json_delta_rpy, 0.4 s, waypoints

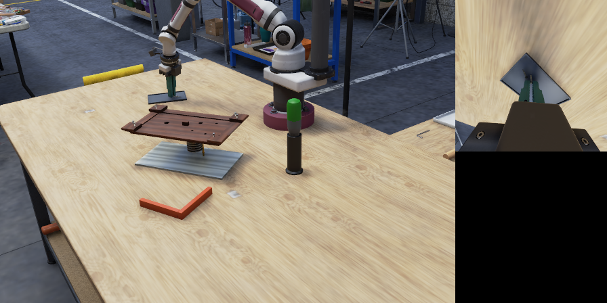R 209 -459 22, -6 -25 -97, 95 29 -14, 6. Camera 957 1205 667, -45 -77 -45, -84 53 -6

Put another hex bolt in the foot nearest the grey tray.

{"arm": {"position": {"x": 0.9, "y": 0.5, "z": -4.0}, "rotation": {"roll": -0.1, "pitch": 0.0, "yaw": 0.0}, "grip": 0.00}}
